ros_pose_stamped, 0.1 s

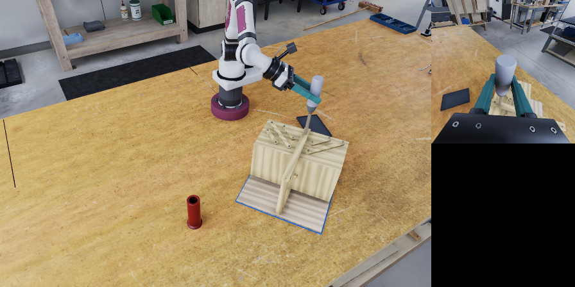R 440 19 323, 58 67 -47, 75 -66 -1, 33. Camera 1007 -669 880, -64 38 -67, 50 86 1
pose: {position: {x: 0.4398, y: 0.0187, z: 0.3234}, orientation: {x: -0.782, y: -0.351, z: -0.466, w: 0.218}}
gripper: {position: 0.0329}

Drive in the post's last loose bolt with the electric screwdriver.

pose: {position: {x: 0.4403, y: 0.0196, z: 0.3225}, orientation: {x: -0.783, y: -0.352, z: -0.464, w: 0.217}}
gripper: {position: 0.0000}
